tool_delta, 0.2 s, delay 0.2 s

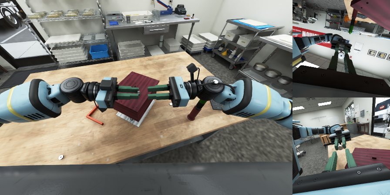R 18 266 247, -100 8 -2, -2 -2 100, 27. L -40 264 243, 100 7 1, -1 -3 100, 19. Base. Camera 1344, 0 77 64, 100 0 0

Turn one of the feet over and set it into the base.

R502500504499509502500 L497503505499492497481 B500500500
